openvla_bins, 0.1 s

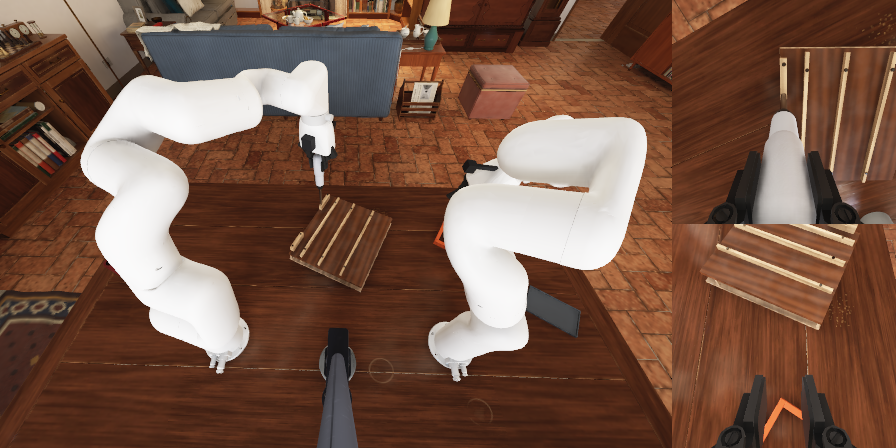R 364 -77 733, -64 44 63, 2 -81 58, 26. L -57 -201 794, 0 59 81, 89 36 -27, 34. Camera 799, 0 -59 -81

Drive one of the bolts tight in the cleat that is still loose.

128 128 128 128 128 128 75 128 129 129 128 128 128 0
